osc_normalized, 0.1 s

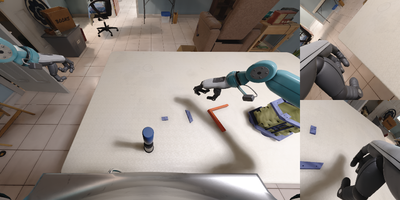R 476 -272 110, 0 0 -100, 50 87 0, 18, tips 17 24 107, 17 70 108, 6 43 74. L 541 395 191, 0 0 -100, -98 19 0, 19, tips 17 -24 106, 17 -71 108, 6 -44 74. Base. Head 0 55. Camera 167 0 524, 57 0 -82, 0 -100 0

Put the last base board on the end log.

[-0.056, 0.051, -0.080, 0.000, -0.001, 0.183, 0.62, 0.000, 0.000, 0.000, 0.000, 0.000, 0.000, 0.000, 0.000, 0.000, 0.000, 0.000, 0.000, 0.000, 0.000, 0.000, 0.62, 0.000, 0.000, 0.000, 0.000, 0.000, 0.000, 0.000, 0.000, 0.000, 0.000, 0.000, 0.000, 0.000, 0.000]
